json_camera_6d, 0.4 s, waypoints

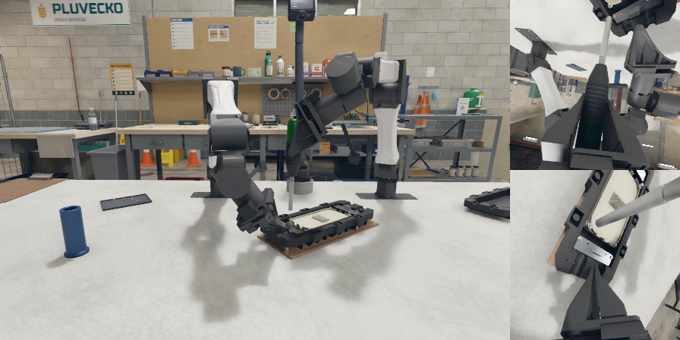R 55 121 629, 59 78 23, 80 -50 -33, 2. L 92 -43 658, -84 48 26, -19 19 -96, 35. Camera 312, 0 -98 -22
{"right": {"position": [0.055, 0.121, 0.629], "rotation": [0.140, -0.382, 0.914, 0.798, -0.503, -0.332], "gripper": 0.002}, "left": {"position": [0.092, -0.043, 0.658], "rotation": [0.513, 0.856, 0.066, -0.195, 0.191, -0.962], "gripper": 0.035}}

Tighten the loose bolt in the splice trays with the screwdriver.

{"right": {"position": [0.054, 0.121, 0.630], "rotation": [0.140, -0.382, 0.914, 0.798, -0.502, -0.332], "gripper": 0.002}, "left": {"position": [0.092, -0.043, 0.658], "rotation": [0.514, 0.855, 0.066, -0.195, 0.192, -0.962], "gripper": 0.025}}
